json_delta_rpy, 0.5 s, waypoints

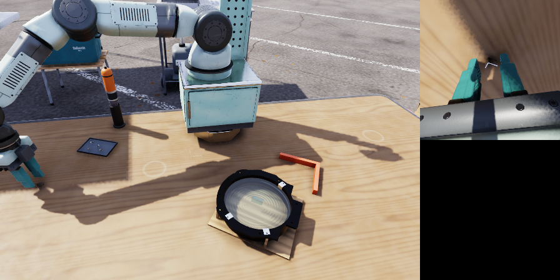R 218 -591 35, 5 13 -99, -95 31 -1, 31. Camera 814 -186 591, -77 16 -62, 18 98 2

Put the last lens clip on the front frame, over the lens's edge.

{"arm": {"position": {"x": 0.3, "y": 0.7, "z": -22.6}, "rotation": {"roll": 0.0, "pitch": 0.0, "yaw": 0.5}}}
